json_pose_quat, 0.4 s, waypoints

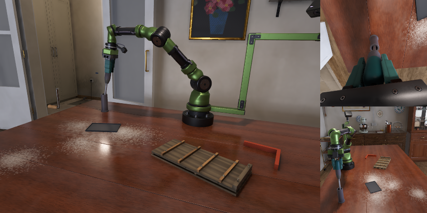R 39 -525 253, 1 -15 -99, 100 9 -1, 35. Camera 1030 119 371, -91 -30 -27, -32 95 3
{"arm": {"position": [0.039, -0.525, 0.253], "rotation": [0.052, 0.673, 0.736, -0.052], "gripper": 0.035}}

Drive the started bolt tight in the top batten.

{"arm": {"position": [0.038, -0.521, 0.292], "rotation": [0.048, 0.674, 0.736, -0.049], "gripper": 0.029}}
